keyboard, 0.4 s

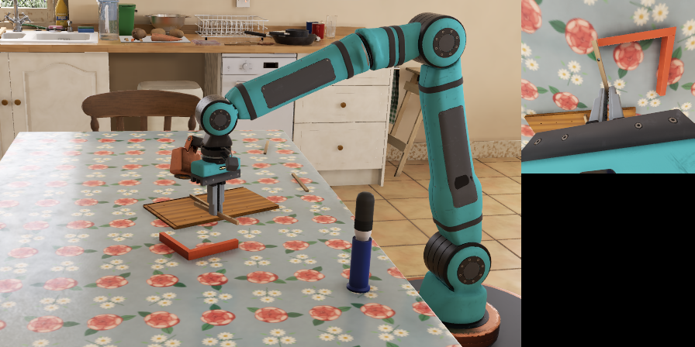R -86 567 1522, 1 100 -1, -75 0 -66, 5. Base. Camera 1395, 1 30 95, 100 -3 0

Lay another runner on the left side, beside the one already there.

> a33 r3 w87 e4
